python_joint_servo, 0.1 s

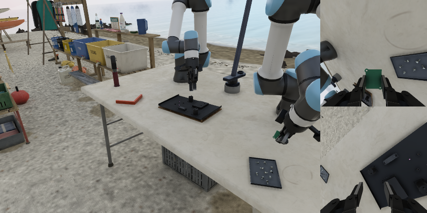R joints 37 9 122 156 84 66, 409 40 152, 28 33 -90, -40 -81 -42, 47. L joints -40 20 99 83 84 -118, 491 577 121, -38 -45 -81, 87 12 -48, 32. Camera 1263 898 590, -54 -73 -41, -79 61 -6
right.servo_j([0.646, 0.160, 2.124, 2.718, 1.475, 1.147])
right.gripper.move(0.047)
left.servo_j([-0.699, 0.350, 1.722, 1.446, 1.469, -2.058])
left.gripper.move(0.032)

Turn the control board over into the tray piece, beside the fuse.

right.servo_j([0.664, 0.139, 2.185, 2.870, 1.454, 0.930])
left.servo_j([-0.657, 0.372, 1.699, 1.277, 1.415, -2.038])
left.gripper.move(0.023)
